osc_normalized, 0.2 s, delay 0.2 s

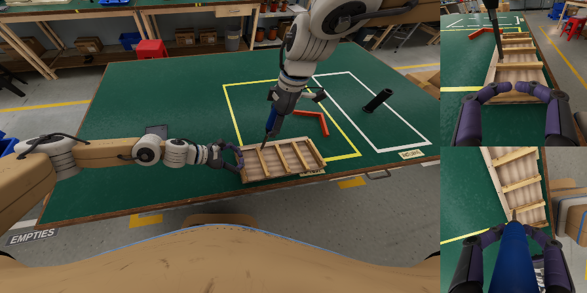R 395 -157 167, 0 0 -100, -98 18 -1, 24, tips 0 -20 146, 0 21 147. L 350 -82 50, 16 -89 -42, -98 -18 0, 4, tips 0 10 130, 0 -10 131. Base. Head 0 57. Camera 100 0 515, 54 0 -84, 0 -100 0

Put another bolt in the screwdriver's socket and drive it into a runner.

[0.001, 0.001, -0.016, 0.000, 0.000, 0.000, 0.85, 0.000, 0.000, 0.000, 0.000, 0.000, 0.000, 0.000, 0.000, 0.000, 0.000, 0.000, 0.000, 0.95, 0.000, 0.000, 0.000, 0.000, 0.000, 0.000, 0.000, 0.000, 0.000, 0.000, 0.000]
